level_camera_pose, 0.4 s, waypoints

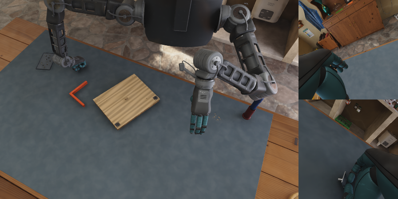R -461 1172 1000, 0 100 0, 50 0 86, 0, tips 17 37 106, 19 56 108, 7 43 74, -10 40 66. L 165 756 411, 0 100 0, 11 0 99, 96, tips 15 12 123, 21 -106 124, 4 -106 125, -13 -107 122. Base. Camera 1172, 0 84 54, 100 0 0
R385793500500600500550500586000t500500500i500500500m500500500r500500500 L541689353500600500511500599096t500500500i500500500m500500500r500500500 B500500500

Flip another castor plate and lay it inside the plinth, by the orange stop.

R386790499501600500550500586002t500496500i500504500
